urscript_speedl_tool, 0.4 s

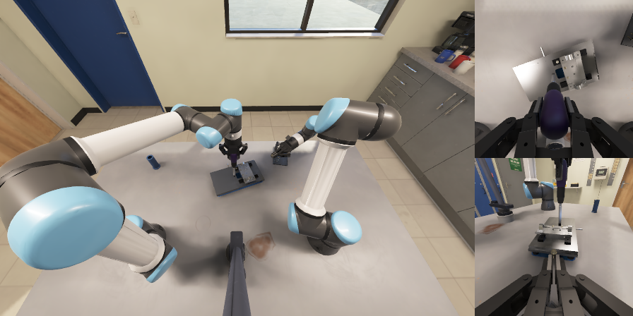R 229 758 594, -83 24 -49, -51 1 86, 3. L -18 620 480, 1 100 0, 100 -1 2, 34. Camera 1616, 0 80 60, 100 0 0

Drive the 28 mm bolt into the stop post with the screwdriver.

speedl(in_tool([0.008, 0.001, 0.021, 0.00, 0.00, 0.00]), a=5) # right
rq_move(255) # right
speedl(in_tool([0.001, -0.001, 0.002, 0.00, 0.00, 0.00]), a=5) # left
rq_move(182) # left
